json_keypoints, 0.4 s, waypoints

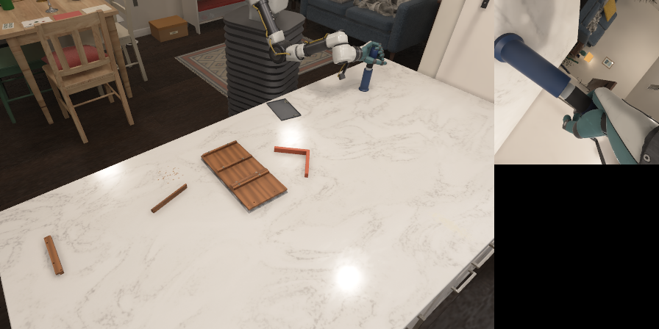R 674 -100 162, 94 33 -10, -34 94 -8, 0, tips 33 40 120, 20 41 106, 5 41 94, -10 32 81, -23 33 63. Base. Camera 988 -1626 832, -43 61 -67, 82 57 -1
{"arm": {"points": [561.7, -140.0, 173.3, 677.7, -109.5, 162.6, 670.9, -90.7, 161.0], "thumb": [32.9, 40.1, 120.0], "index": [20.3, 41.1, 106.0], "middle": [4.7, 41.3, 94.4], "ring": [-9.8, 32.1, 80.9], "little": [-22.9, 33.4, 63.4]}, "base": [0.0, 0.0, 0.000]}

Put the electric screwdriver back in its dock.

{"arm": {"points": [562.8, -140.3, 171.9, 695.2, -154.3, 165.3, 655.4, -45.8, 155.8], "thumb": [15.0, -11.2, 122.9], "index": [21.2, 105.5, 124.4], "middle": [4.3, 102.4, 125.6], "ring": [-12.0, 99.8, 122.8], "little": [-29.5, 98.7, 105.3]}, "base": [0.0, 0.2, 0.000]}
